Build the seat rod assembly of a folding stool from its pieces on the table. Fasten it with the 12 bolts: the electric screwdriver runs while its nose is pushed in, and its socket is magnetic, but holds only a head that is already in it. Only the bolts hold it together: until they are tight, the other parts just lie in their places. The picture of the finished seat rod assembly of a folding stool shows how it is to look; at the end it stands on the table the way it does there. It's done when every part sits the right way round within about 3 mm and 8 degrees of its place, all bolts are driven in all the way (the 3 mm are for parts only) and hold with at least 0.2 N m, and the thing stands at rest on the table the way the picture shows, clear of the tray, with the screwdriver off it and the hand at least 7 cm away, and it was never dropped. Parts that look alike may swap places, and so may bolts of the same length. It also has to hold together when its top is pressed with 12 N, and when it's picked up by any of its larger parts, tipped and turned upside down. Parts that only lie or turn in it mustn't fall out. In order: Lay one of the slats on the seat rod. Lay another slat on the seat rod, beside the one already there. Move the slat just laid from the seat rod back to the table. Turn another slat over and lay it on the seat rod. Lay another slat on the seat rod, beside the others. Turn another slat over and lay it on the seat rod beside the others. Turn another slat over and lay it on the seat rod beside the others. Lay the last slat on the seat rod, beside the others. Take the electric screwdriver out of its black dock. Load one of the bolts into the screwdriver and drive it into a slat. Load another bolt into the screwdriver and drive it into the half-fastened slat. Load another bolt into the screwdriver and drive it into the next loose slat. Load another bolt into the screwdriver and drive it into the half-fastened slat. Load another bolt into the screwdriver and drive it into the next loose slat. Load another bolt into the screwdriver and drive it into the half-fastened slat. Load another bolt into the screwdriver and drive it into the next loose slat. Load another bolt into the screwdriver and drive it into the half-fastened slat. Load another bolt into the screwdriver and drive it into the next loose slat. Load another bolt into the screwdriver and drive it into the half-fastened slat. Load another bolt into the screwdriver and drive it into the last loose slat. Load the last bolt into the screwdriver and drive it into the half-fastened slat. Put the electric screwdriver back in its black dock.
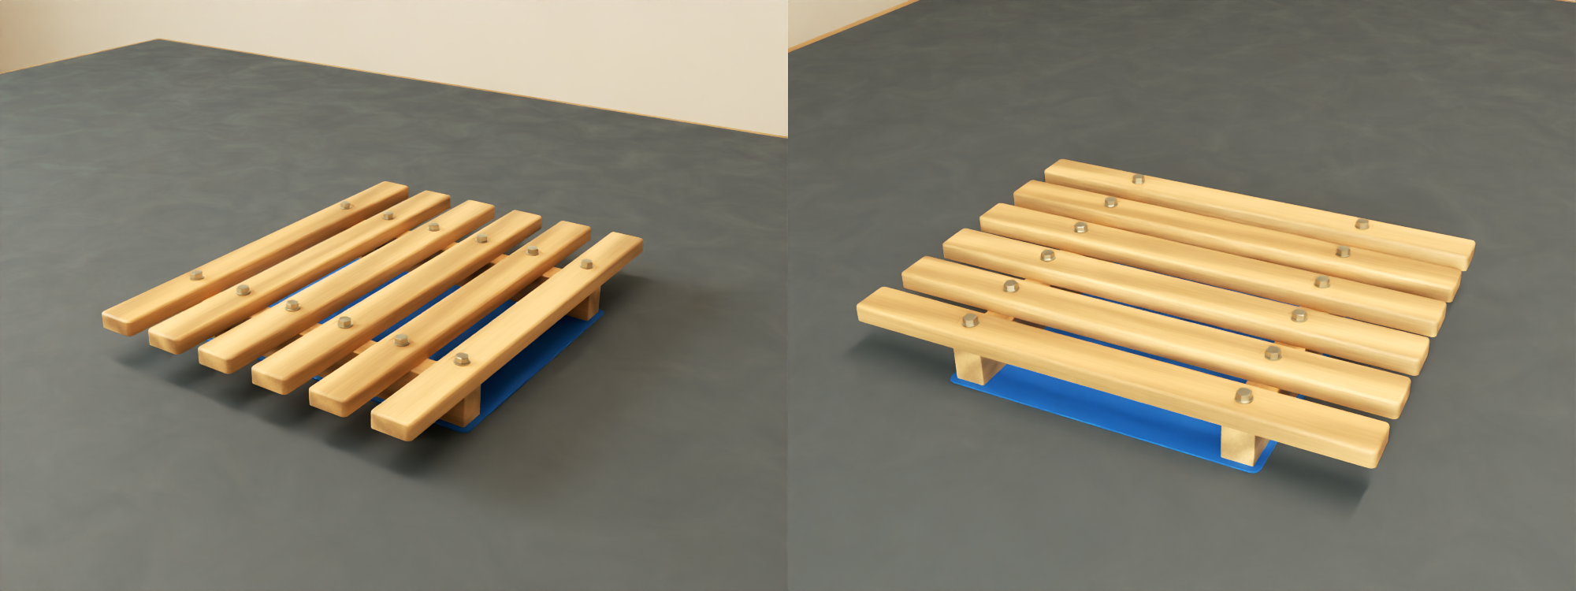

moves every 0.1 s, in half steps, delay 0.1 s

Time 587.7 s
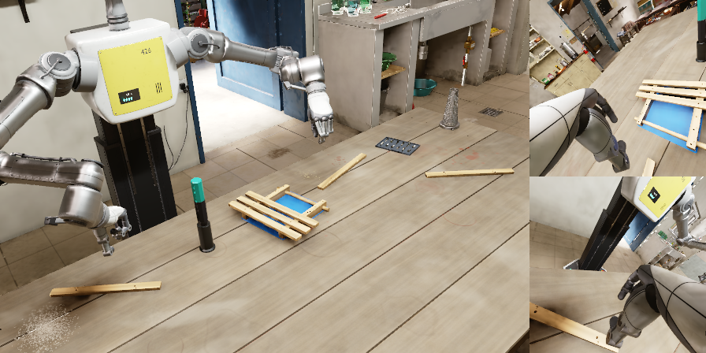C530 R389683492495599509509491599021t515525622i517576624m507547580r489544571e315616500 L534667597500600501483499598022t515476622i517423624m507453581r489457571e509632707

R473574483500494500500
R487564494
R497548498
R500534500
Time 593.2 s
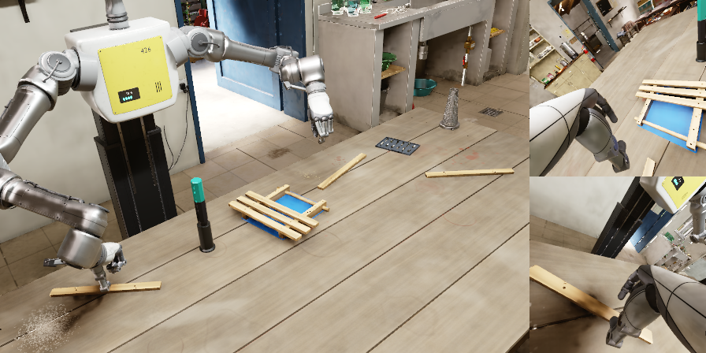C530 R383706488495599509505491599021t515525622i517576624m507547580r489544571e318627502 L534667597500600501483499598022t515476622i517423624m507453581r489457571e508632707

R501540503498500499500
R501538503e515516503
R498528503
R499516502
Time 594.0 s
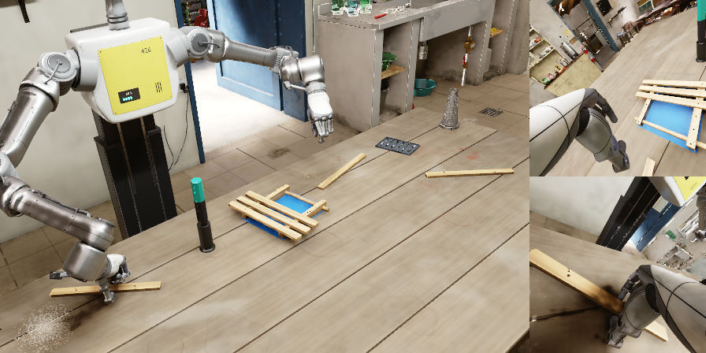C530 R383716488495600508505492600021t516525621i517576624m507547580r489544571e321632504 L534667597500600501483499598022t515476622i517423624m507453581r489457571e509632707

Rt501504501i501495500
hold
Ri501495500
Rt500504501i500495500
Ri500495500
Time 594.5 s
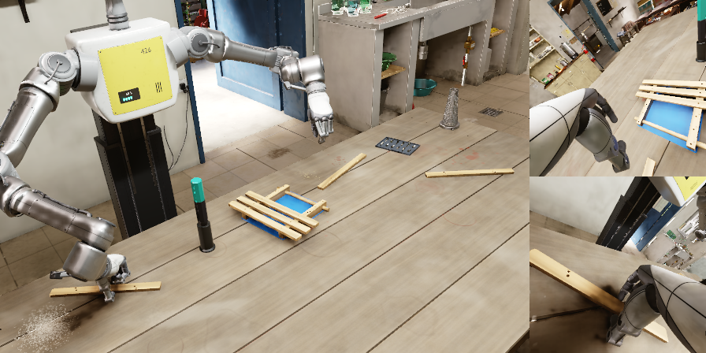C530 R383716488495600508505492600016t516527621i518572624m507547580r489544571e321632504 L534667597499600501483499598022t515476622i517423624m507453581r489457571e509632707

R497506501t500504501i500495500
Ri501495500
Rt501504501i500499500
Rt500503500i501496499m500500499
Rt500508498i501491496m500500497r500500497
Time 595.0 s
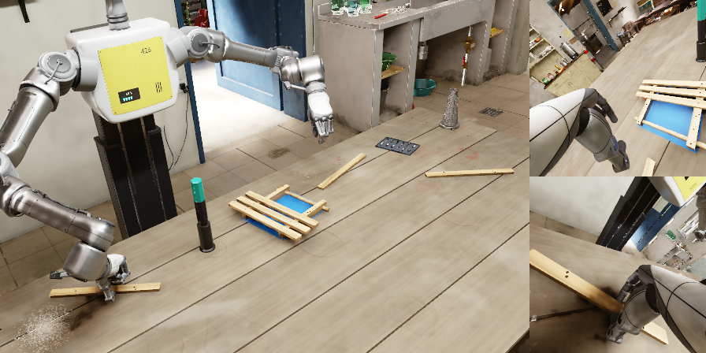C530 R383716488495600509505492600012t516530622i518568624m507547580r489544571e321632504 L534667597499600501483499598022t515476622i517423624m507453581r489457571e509632707

Rt501512497i503486494m500500496
Rt501512497r500500497
Rt501512497i502488495m500500497r500500497
Rt501512497m500500497r500500497
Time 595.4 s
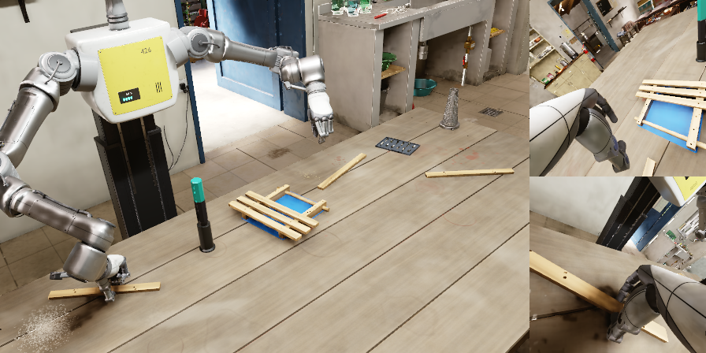C530 R383716488495600509505492600010t517531621i520566623m507547576r489544568e321632504 L534667597499600501483499598022t515476622i517423624m507453581r489457571e509632707

Rt501512497m500500497r500500497
Rt501512498m500500497r500501497
Rt501513498m500500497r500501497
Rt501513498m500500497r500501497
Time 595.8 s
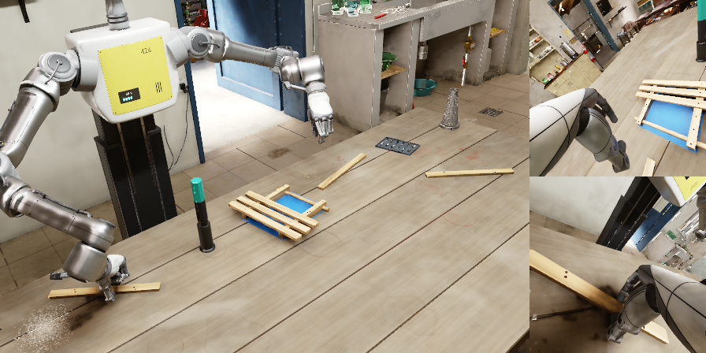C530 R383716488495600509505492600010t517531621i519566623m507548573r489544564e321632504 L534667597499600501483499598022t515476622i517423624m507453581r489457571e509632707

Rt501513497m500500497r500501498
Rt501512497m500500497r500501498
Rt501512497m500501498r500501499
Rt501512497r500501499
Rt501513497m500501499
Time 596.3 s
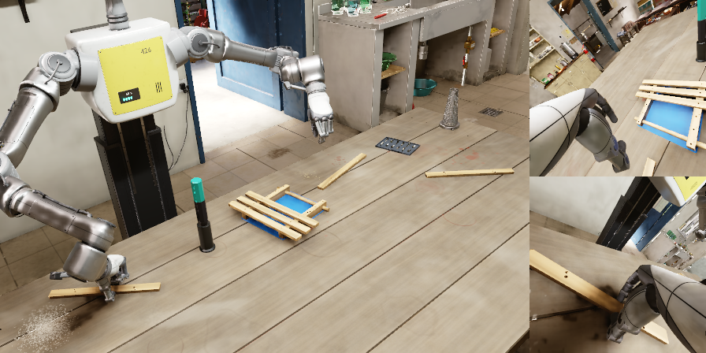C530 R383716488495600508505492600010t517531621i518566623m507549568r489546560e321632504 L534667597499600501483499598022t515476622i517423624m507453581r489457571e509632707

Rt501513497
Rt501513497
Rt501513497
Rt501513497
Rt501513497
Rt501513497
Rt501513497
Rt501513497
Rt501513497
Rt501513497
Rt501513497
Rt501513497
Rt501513497
Rt501513497
Rt501513497
Rt501513497
Rt501513497
Rt501513498i502489496
Rt501513498
Rt501513497
Rt501513497i502489495
Rt501512497
hold
Rt501512497
Rt501513497
Rt502513497
Rt502512497
Rt502512497
Rt502512497
Rt502513497
Rt502513497
Rt502513497
Rt502513497
Rt502513497
Rt502513497
Rt502513497
Rt502513497 Lt500501500i500499500
R495488504t502513497 L493488496496502502500
R497466505t502513497 L489478488491504503500
R504434505504500498500 L483462482485508505500
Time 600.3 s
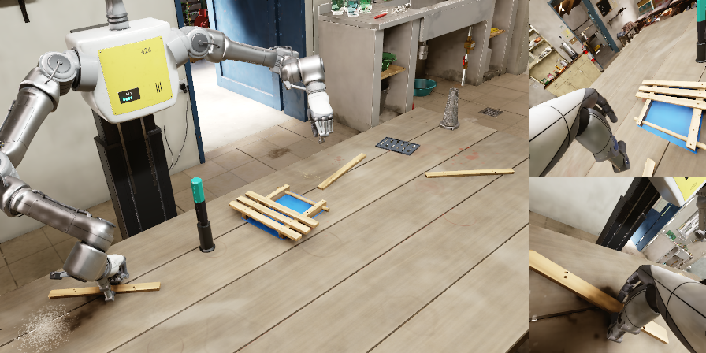C530 R383716488495600509505492600010t517531621i519566623m507549568r489546560e321631504 L534667597499600501483499599023t515477622i517422624m507453581r489457571e509632707

R510408506507502497500 L477450476478512508500
R518398509510506495500 L473440471475512510500
R524398511514508493500e499458487 L473438468474514512500
R528400508517508492500 L471442467471514512500
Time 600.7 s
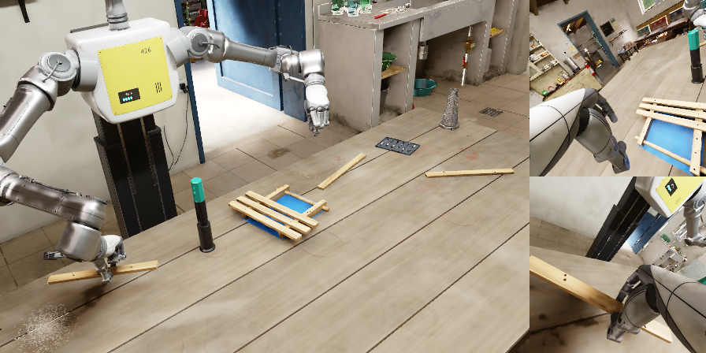C530 R385698490498599513507488599010t517531621i519566623m507549568r489546560e316624502 L530656591493599486490513599024t515477622i517422624m507453581r489457571e509632707

R533400507520508491500 L471448467471514512500
R535400508520508491500 L470456469471514512500
R534398510520510491500 L471464467471514512500
R534398510520510491500e515470491 L469472466471514512500
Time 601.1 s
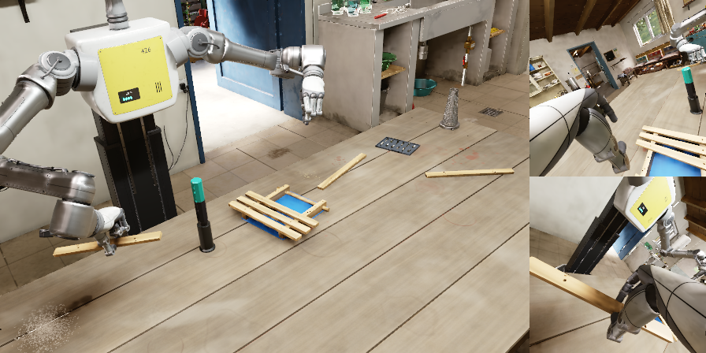C530 R393677492505597525512475596010t517531621i519566623m507549567r489546560e317616500 L523645582483593467499533594024t515477622i517422624m507453581r489457571e508636704

R534400510520508491500 L471478467472514510500
R538402510521510490500 L471484467472516510500
R546408510524512489500 L471490467471516512500
R549422513528512487500e530494493 L471492464471514512500
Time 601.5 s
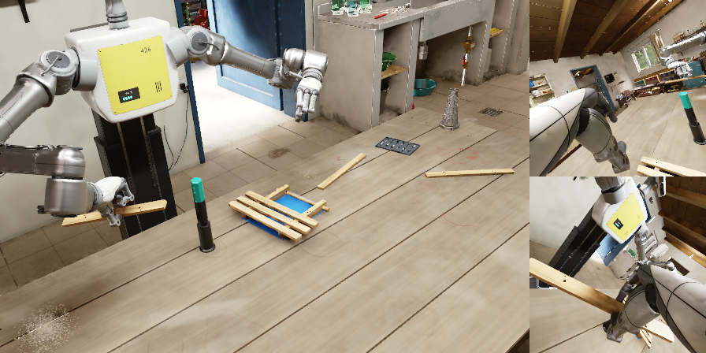C530 R401655494513592537517461591010t517531621i519566623m507549567r489546560e319610498 L516640573471582451506552585024t515477622i517422624m507453581r489457571e506644698

R554436516531514485500i501489496 L471496464472514513500
R559454519534516484500 L471500464472514513500
R561470523534516484500 L469504466472514510500
R561484523532516483500e532562509 L471506464472514510500
